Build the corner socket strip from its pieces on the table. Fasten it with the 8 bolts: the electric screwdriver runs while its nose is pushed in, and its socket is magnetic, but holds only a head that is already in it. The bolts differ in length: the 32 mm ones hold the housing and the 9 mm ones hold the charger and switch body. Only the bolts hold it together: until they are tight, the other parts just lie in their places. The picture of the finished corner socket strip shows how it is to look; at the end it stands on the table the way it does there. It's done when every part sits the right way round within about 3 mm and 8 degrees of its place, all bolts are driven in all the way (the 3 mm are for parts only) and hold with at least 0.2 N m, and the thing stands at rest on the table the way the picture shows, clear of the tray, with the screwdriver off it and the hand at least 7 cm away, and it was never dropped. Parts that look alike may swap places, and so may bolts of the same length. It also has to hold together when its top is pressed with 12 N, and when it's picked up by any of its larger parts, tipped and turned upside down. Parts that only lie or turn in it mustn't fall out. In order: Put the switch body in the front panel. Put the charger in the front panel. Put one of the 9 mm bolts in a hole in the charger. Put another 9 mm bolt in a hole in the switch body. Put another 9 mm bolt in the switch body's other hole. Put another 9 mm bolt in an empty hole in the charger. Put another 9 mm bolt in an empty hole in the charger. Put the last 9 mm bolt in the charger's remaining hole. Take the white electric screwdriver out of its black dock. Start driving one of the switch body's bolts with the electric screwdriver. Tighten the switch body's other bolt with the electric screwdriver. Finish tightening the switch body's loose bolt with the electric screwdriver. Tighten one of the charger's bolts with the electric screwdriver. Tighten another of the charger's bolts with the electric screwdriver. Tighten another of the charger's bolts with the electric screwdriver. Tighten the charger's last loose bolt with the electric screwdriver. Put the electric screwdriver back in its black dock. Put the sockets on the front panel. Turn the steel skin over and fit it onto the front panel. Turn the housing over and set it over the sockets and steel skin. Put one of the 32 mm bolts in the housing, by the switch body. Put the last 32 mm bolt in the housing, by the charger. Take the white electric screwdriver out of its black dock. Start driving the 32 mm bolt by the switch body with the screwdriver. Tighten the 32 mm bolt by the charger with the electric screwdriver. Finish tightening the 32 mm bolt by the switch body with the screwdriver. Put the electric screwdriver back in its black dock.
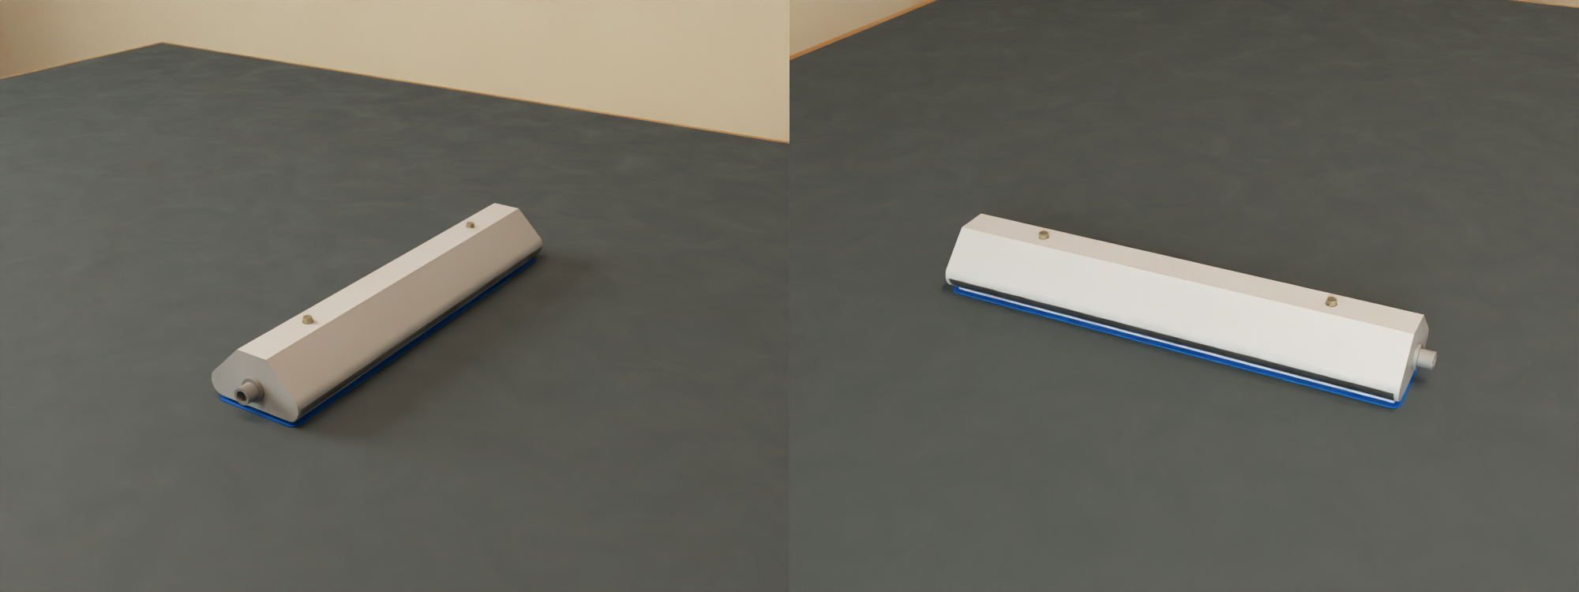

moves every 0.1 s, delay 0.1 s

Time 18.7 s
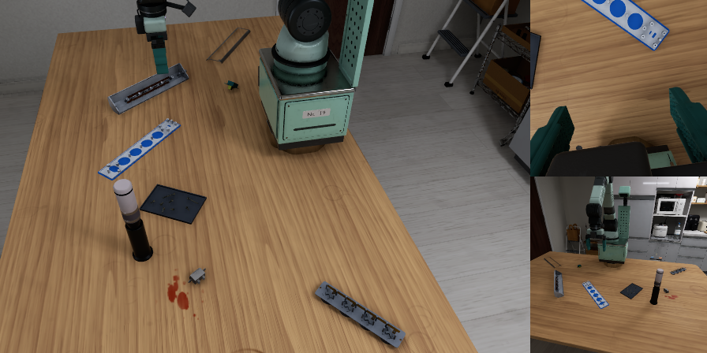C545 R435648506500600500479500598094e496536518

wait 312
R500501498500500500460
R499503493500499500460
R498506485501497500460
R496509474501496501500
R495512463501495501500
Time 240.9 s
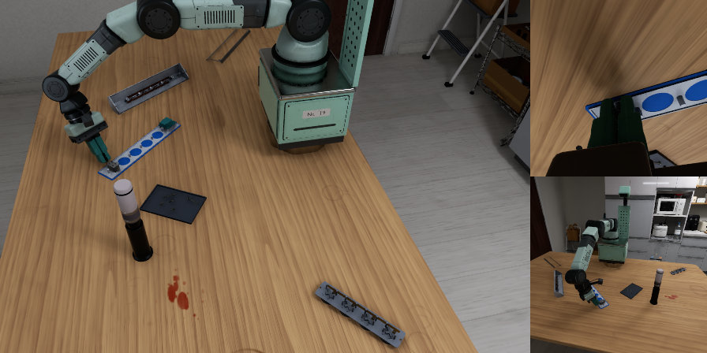C545 R389713481533592476565496576006e438615507

hold
hold
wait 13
R500501500
R500503500
R500504500
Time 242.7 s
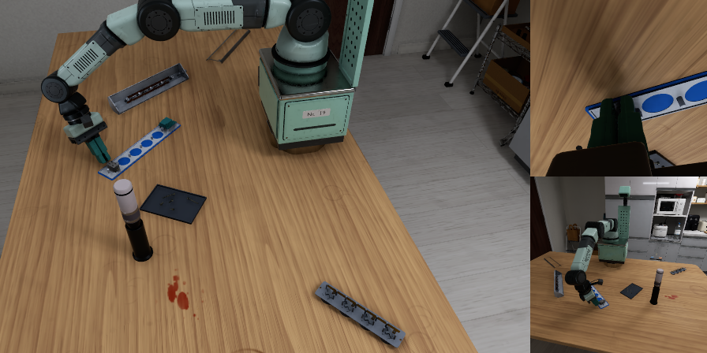C545 R389713481534591477564496576006e438617508

R500503500
R500502499
R500502499
hold
R500500500
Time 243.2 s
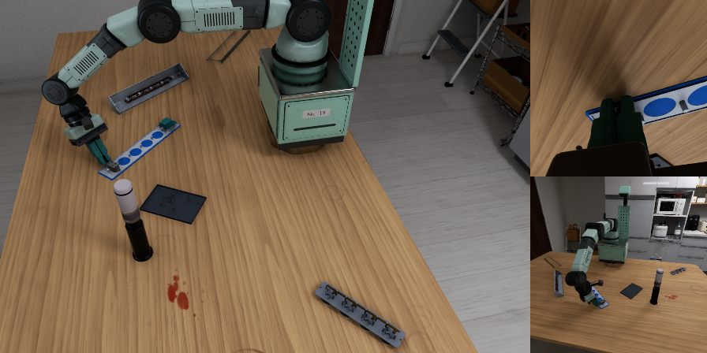C545 R389715481534591477564495576006e438618508

hold
hold
hold
hold
hold
hold
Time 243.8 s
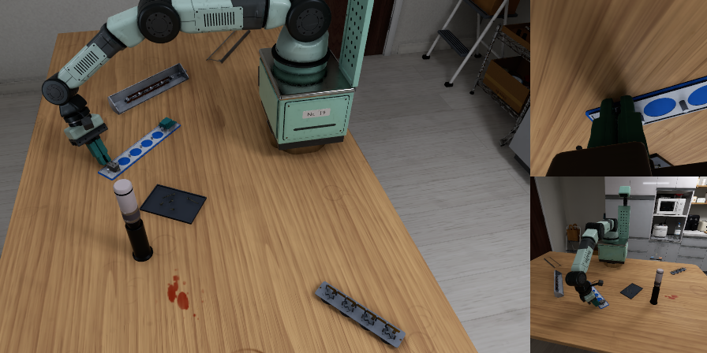C545 R389715481534591477564496576006e438618508

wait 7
R500501500
hold
hold
R500500500500500500514
R500500500500500500505
hold
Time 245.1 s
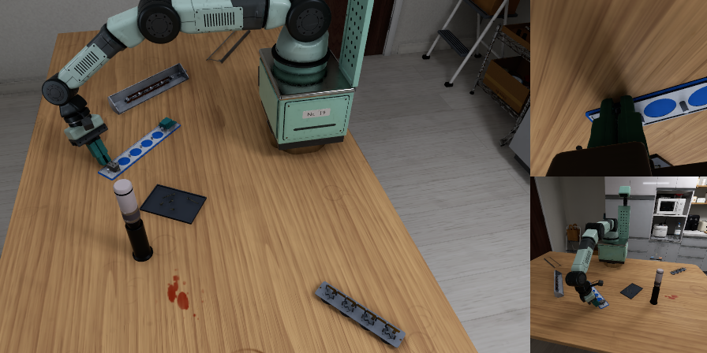C545 R389715481534591477564495576011e438618508

hold
hold
hold
hold
hold
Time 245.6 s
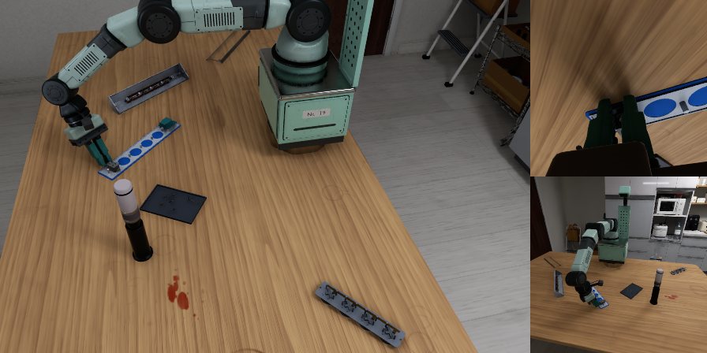C545 R389715481534591477564495576011e438618508

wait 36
R500498500
R500491500
R502485498501500501505
R509485490503498505500
R517488481505497509500
R523491475507496513497
